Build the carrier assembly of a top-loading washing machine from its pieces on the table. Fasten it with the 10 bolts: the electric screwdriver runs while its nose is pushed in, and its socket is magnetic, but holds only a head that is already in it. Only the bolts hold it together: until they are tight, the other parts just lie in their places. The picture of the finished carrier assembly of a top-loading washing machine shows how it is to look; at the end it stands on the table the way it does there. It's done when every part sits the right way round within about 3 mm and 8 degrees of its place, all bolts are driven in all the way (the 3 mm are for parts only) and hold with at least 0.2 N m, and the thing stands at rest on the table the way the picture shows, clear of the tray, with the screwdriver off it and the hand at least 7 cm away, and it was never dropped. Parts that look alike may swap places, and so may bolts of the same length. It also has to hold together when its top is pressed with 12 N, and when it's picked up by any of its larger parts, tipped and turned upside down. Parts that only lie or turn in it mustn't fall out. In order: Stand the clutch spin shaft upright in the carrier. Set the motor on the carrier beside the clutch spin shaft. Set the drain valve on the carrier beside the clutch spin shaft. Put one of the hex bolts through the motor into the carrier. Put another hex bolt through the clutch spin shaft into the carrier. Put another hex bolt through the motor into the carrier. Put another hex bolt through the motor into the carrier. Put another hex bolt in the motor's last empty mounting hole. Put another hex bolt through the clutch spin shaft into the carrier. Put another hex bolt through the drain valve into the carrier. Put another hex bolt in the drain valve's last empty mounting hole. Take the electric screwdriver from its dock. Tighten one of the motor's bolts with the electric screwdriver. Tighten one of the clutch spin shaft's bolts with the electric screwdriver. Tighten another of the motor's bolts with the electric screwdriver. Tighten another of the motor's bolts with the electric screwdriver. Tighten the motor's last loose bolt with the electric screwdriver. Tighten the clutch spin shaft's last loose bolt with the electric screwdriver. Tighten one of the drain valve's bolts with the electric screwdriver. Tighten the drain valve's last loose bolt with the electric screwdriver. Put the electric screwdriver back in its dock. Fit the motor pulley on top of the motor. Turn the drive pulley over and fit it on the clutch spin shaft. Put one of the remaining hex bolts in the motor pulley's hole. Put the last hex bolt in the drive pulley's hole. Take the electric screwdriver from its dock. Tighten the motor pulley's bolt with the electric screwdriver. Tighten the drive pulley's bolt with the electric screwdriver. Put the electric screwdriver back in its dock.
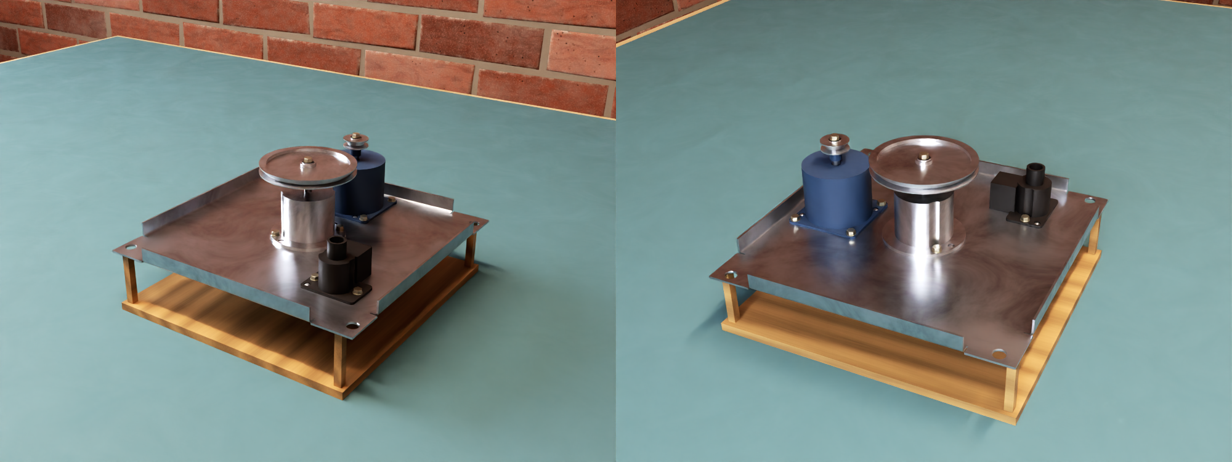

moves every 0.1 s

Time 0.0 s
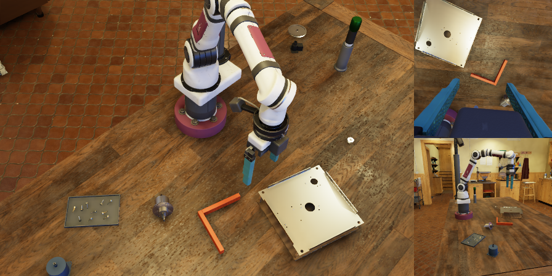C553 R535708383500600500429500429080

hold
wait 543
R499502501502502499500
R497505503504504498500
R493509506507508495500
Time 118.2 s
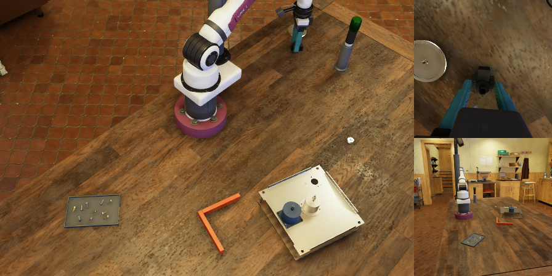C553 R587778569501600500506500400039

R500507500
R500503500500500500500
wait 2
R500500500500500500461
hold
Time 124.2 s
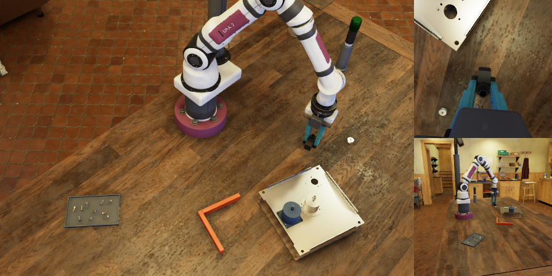C553 R584763444500600501416500555022

R500497445498528500500
R499499449498525500500
R499501455499522500500
R499502463499519500500
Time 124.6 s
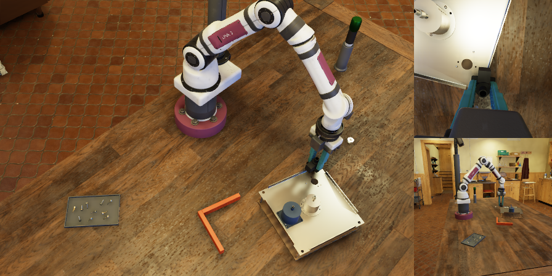C553 R583763423500600501441499581021

R498504471499515500500
R498506482499509500500
R499507490499504500500
R500506496
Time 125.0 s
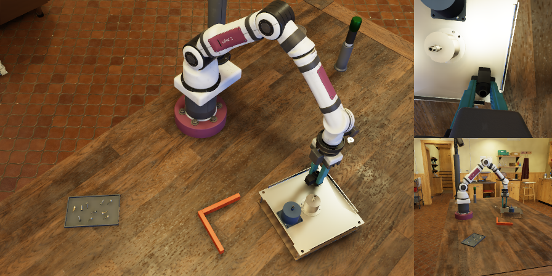C553 R583765415500600500454500589022

R500504499
hold
hold
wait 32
R500501500500501500500
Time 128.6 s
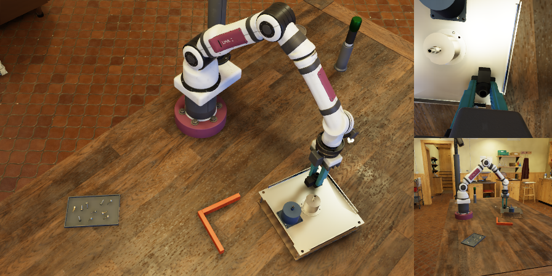C553 R583766414500600500454500589022

hold
R501502500
R501502500
R500502500
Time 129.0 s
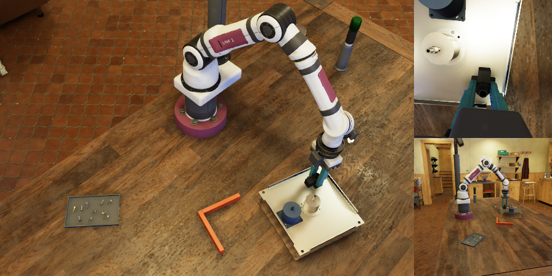C553 R583767414500600500455500589021

R500502500
R500502500
hold
R500502500500500500500
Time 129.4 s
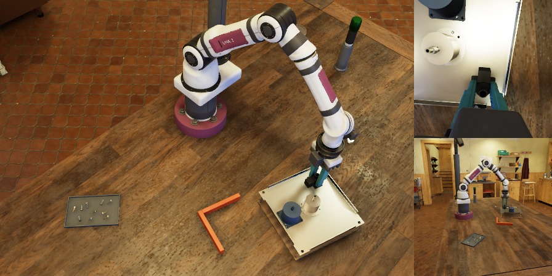C553 R583767414500600500455500589022

hold
hold
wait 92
R500502500500500500517
hold
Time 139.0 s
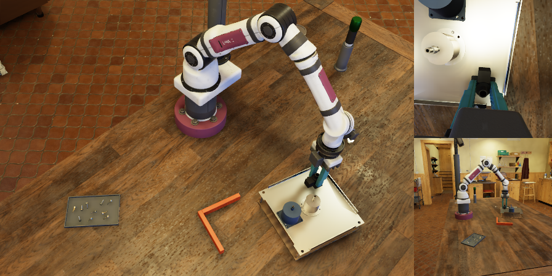C553 R583767414500600499455500589022

hold
hold
hold
R500498500
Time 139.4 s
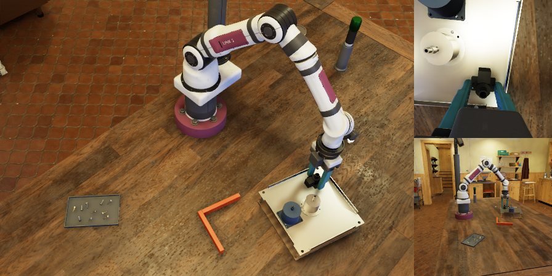C553 R583768414500600500455500589039

R500497500
R500494500
R499491500
R497488499500498501500
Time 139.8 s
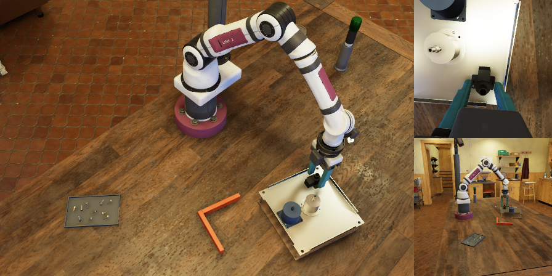C553 R583765414500600499455500589039

R493486499500496502500
R485487498500491503500
R475490497500486505472
R464495495500480508500
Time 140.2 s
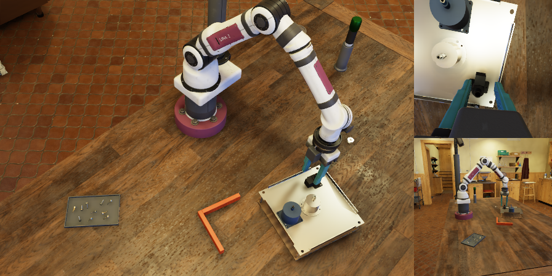C553 R578760414497600499447499585039

R455500494500476510500
R448503493501473511500
R444504493502470512500
R444504493503469514500
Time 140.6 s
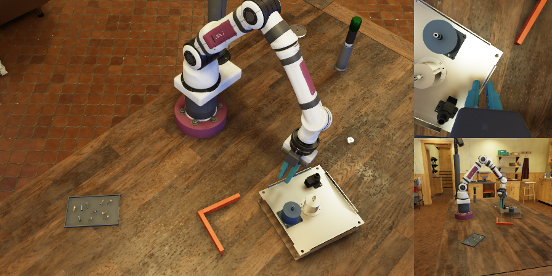C553 R556761411483598496418488556011

R443504494503470514500
R442505494505470514500
R441506494506470515500
R442505493507471516500
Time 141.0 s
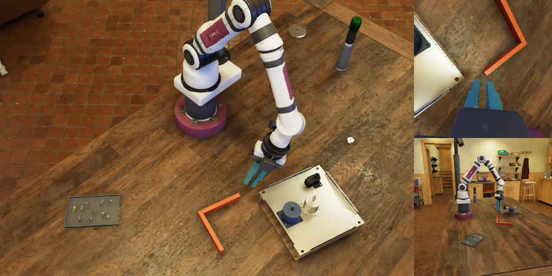C553 R535762408470595492406472521011

R442504493508472516500
R442504493510472516500
R442504493511472516500
R443504493511473516500
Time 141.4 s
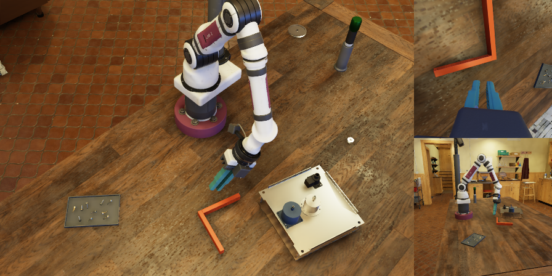C553 R508765405453588488417452473011

R443504493512473517500
R444505492513474517500
R445505491514475517500
R445505491516476518500
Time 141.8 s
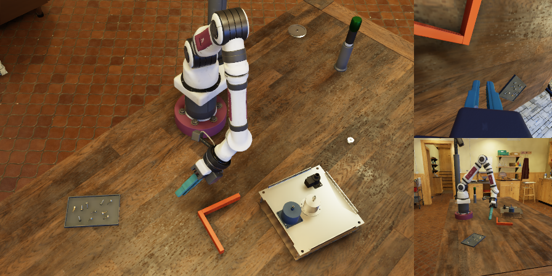C553 R487767402442580484441445441011

R444505491516477518500
R444504492517477518500
R445503493518478518500
R445503492519479518500
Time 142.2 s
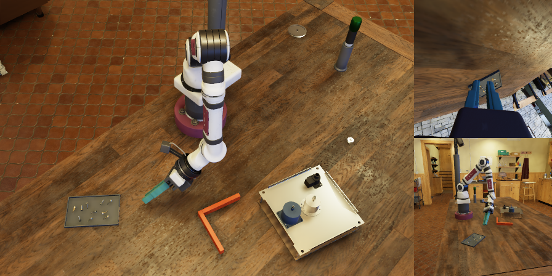C553 R460769398428567481483456412011

R446504492519480518500
R447504493519482518500
R449505493518483517500
R456506494516486515500
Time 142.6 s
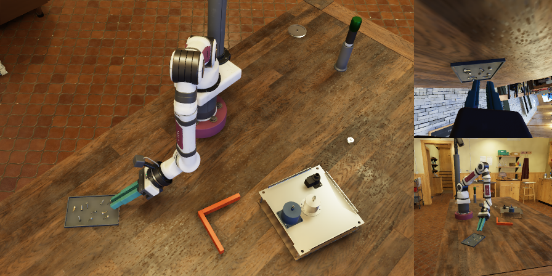C553 R438770394419554478515482403011

R465508496513489512500
R476509497509493508500
R486509498506495505500
R494507499
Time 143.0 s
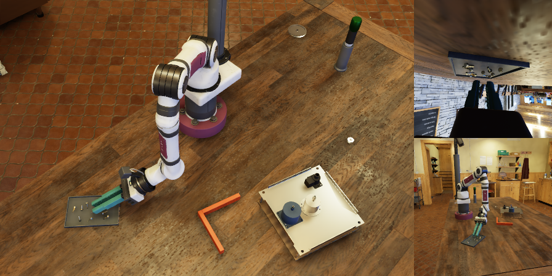C553 R427774393415547476527499404011

R498505499
hold
hold
hold
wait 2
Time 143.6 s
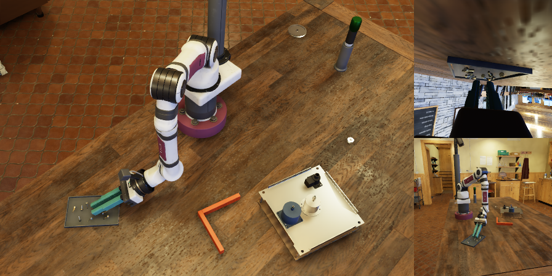C553 R426775393415547475528500404011

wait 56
R500501500
R500502500
R500503501500501500500
R500505501501501500500
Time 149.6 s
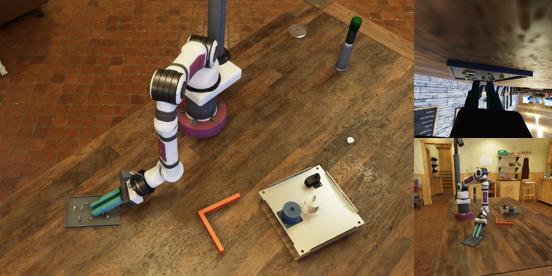C553 R426776393415547476527500404011

R499505501501501500500
R499504500
hold
hold
R500500500500500500496
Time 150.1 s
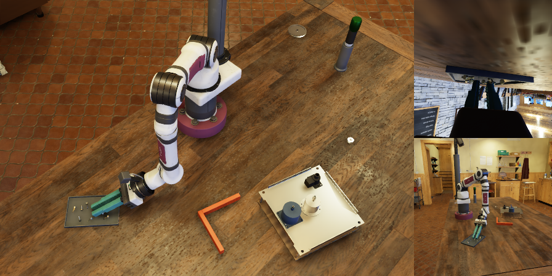C553 R426778393415547477526501404011

hold
hold
R500500500500500500497
hold
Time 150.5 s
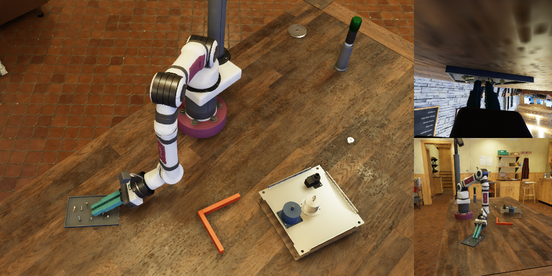C553 R426778393415547477526501404006

hold
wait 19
R501498500
R501496500
R505494500498501498500
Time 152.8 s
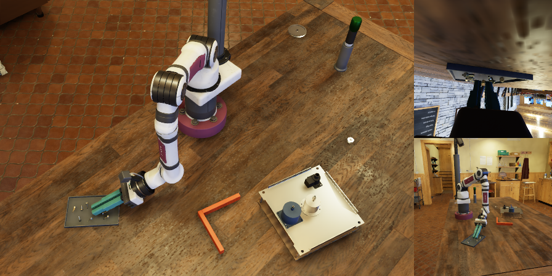C553 R427777393415547477526500404006

R510492500496502497500
R519489500493504494500
R528488500490506492500
R538490500486509489500
